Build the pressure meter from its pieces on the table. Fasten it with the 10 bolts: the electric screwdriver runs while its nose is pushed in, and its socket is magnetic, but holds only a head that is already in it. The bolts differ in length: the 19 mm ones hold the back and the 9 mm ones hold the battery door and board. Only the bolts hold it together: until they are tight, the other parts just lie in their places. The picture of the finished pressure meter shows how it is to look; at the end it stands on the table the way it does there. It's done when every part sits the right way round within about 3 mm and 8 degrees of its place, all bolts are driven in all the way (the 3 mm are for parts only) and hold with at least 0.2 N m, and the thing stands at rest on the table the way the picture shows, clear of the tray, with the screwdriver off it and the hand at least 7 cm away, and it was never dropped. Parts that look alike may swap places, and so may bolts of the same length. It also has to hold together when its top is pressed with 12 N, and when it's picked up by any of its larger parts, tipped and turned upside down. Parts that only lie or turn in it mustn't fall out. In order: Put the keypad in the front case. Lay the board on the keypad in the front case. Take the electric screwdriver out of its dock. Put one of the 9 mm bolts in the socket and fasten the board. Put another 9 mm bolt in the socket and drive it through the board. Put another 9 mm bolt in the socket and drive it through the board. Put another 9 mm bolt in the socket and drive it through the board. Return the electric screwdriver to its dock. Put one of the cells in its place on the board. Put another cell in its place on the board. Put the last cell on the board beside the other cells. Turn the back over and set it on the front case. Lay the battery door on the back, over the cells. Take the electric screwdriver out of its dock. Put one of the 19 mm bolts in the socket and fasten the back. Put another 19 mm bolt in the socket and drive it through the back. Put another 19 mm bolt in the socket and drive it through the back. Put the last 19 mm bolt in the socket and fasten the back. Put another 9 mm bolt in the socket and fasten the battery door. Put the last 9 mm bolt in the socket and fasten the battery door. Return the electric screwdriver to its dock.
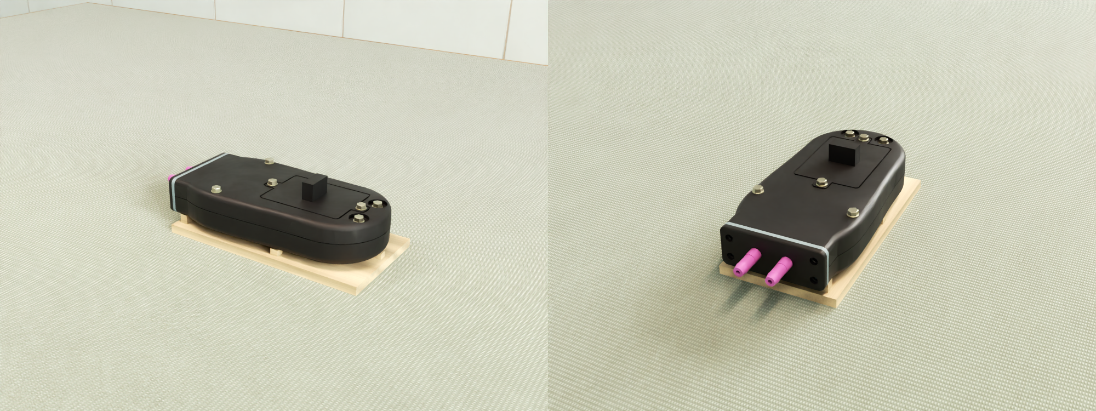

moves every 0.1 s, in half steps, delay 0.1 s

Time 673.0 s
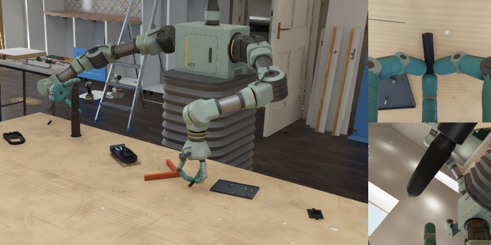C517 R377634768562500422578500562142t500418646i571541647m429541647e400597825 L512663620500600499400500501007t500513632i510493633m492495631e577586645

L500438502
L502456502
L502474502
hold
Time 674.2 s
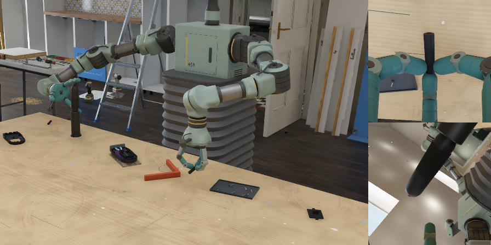C517 R377633768562500422578500562142t500418646i571541647m429541647e400597826 L512655621500600500400500501007t500514632i511494633m492495631e577581645

B496470498
B496473498
hold
R506494497500500500500
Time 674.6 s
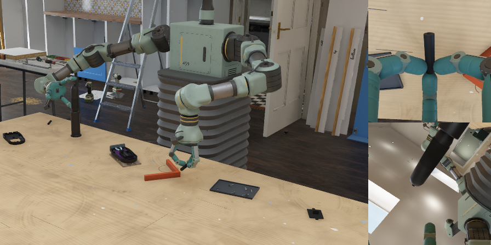C517 R369634777562499421579500562142t500418646i571541647m429541647e393597834 L503654629501600499400501502007t500514632i511494633m492495631e569581652

hold
R516486489
hold
hold
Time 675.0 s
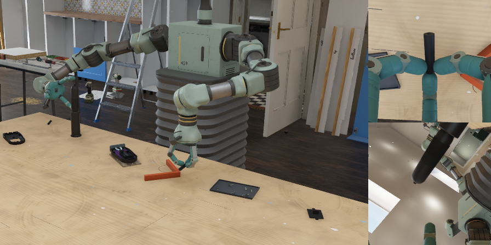C517 R370633775562500422578500562142t500418646i571541647m429541647e393597833 L505656627500600500400500502007t500514632i511494633m492495631e570582651

hold
Li497504498m499500500
hold
L506500499500500502500
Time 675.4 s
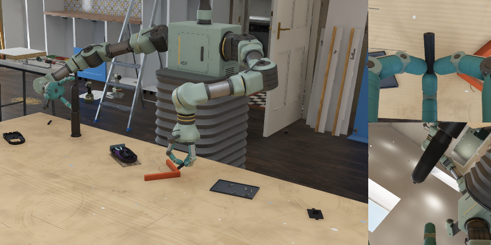C517 R369634776562499421579500562142t500418646i571541647m429541647e393597833 L503655628500600500400500502007t500514632i511494633m491495631e569581651

Lm502501499
L502498502
hold
hold
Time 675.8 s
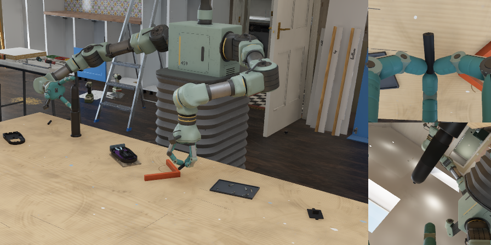C517 R369633776562500421579500562142t500418646i571541647m429541647e393597833 L504655628500600500400500502007t500514632i510494633m492496631e570582651

Lm500499500
hold
hold
Li498503498m500501500
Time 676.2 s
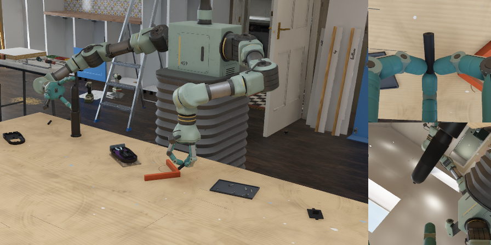C517 R369633776562500421579500562142t500418646i571541647m429541647e393597833 L504655628500600500400500502007t500514632i510494633m492495631e570582651

hold
hold
L499498506500504500500
L491498514498514498500
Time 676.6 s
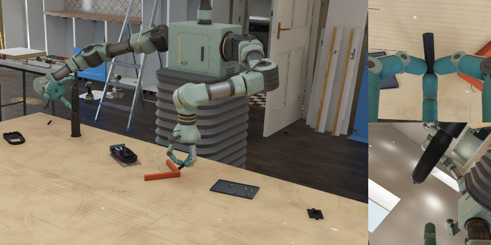C517 R369633776562500421579500562142t500418646i571541647m429541647e393597833 L504655628500600500400500502007t500514632i510494633m491496631e570582651

L479498527495528497500
L463498540495546495500
L452498554493560493500m501501499
L441496565493572493500
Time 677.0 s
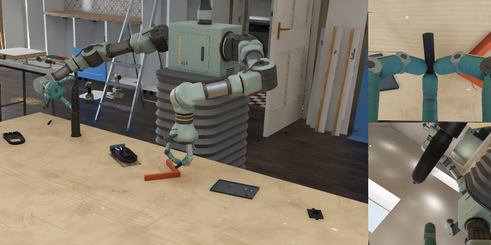C517 R369633776562500421579500562142t500418646i571541647m429541647e393597833 L500655632501600498401502517007t500514632i510494633m491496631e565581651

L439496571492578491500
L435498576492582489500
L435500576493584487500
L434502578493584485500
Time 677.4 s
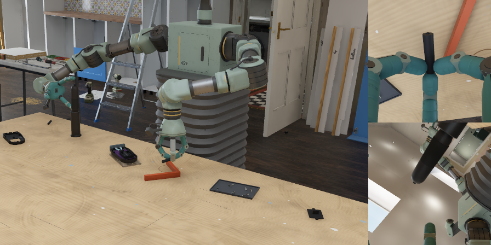C517 R369634776562500421579500562142t500418646i571541647m429541647e393597833 L490655642504600492416508554007t500514632i510494633m492496631e555578651

L433500576495584485500
L431498577495584485500
L431498577495584483500
L431496577497582482500
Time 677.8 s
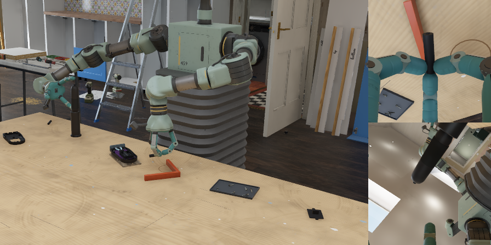C517 R369634776562500421579500562142t500418646i571541647m429541647e393597833 L480655654508599486449516585007t500514632i510494633m492496631e540575654

L432496579496582480500
L432496579498582478500
L432496579497582476500
L431496577499582476500
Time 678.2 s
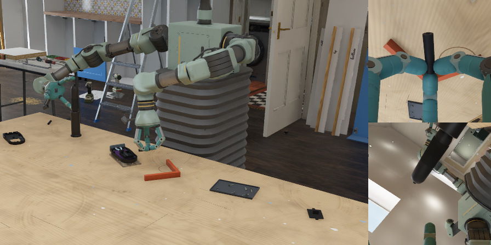C517 R369634776562500421579500562142t500418646i571541647m429541647e393597833 L468655667511597479498521598007t500514632i510494633m492496631e524571660

L433498574499580476500
L437500572501576475500
L443508564500566480500e413504564
Re498504492 L457522549501550484500
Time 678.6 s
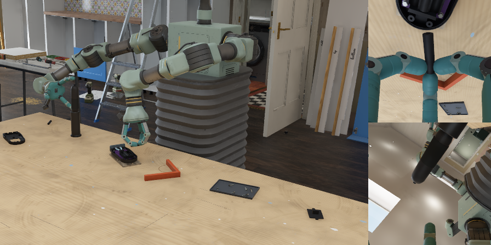C517 R369634776562500421579500562142t500418646i571541647m429541647e393597833 L458655677514596474535519592007t500514632i510494633m492496631e508569669

L474536534500534490500
L489542516
L497538507
hold
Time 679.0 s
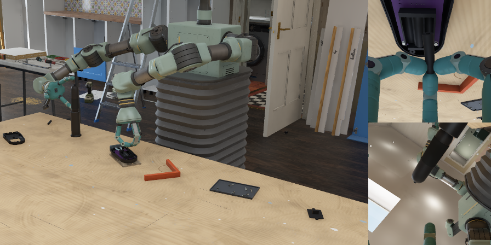C517 R369633776562500421579500562142t500418646i571541647m429541647e393597833 L454661682515595472553516583007t500514632i510494633m492496631e503573674

hold
hold
L502498500500500500500
hold
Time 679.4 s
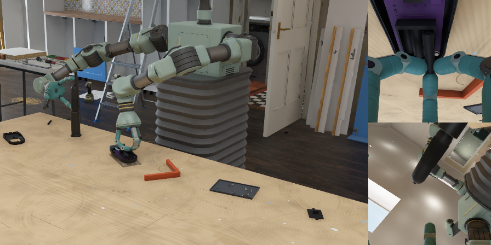C517 R369634776562500421579500562142t500418646i571541647m429541647e393597833 L454663682515595472553517583007t500514632i510494633m492496631e502574674

hold
hold
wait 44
L502500500500504500500
L502502500502506498500
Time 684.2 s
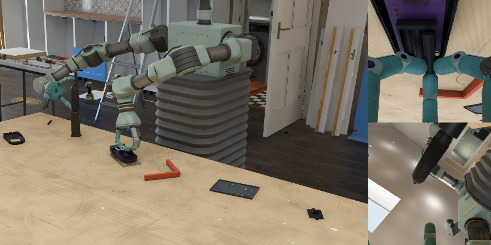C517 R369634776562500421579500562142t500418646i571541647m429541647e393597833 L453663682515595472553516583007t500514632i510494633m492496631e502574674

L502506498504510497500
L502510498504510497500
L502510498504508499500
L500508502504504501500
